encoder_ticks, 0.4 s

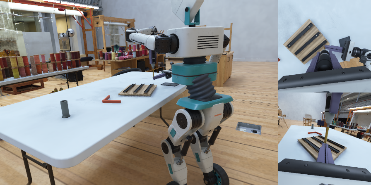R joints 37 27 -47 73 -54 60 -90, 498 20 91, 0 99 -15, 100 0 0, 2. L joints 102 12 -88 76 -80 97 81, 498 30 228, 0 1 -100, 28 -96 -1, 37. Torso joints 319. Base. Camera -877 878 409, 86 -44 -26, -47 -88 -5
2474,2357,1508,2875,1438,2735,1025,2,3204,2187,1048,2908,1135,3157,2965,37,319,0,0,2048

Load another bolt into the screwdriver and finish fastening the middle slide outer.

2472,2357,1511,2875,1442,2736,1022,0,3187,2190,1071,2914,1114,3170,2449,10,319,0,0,2048
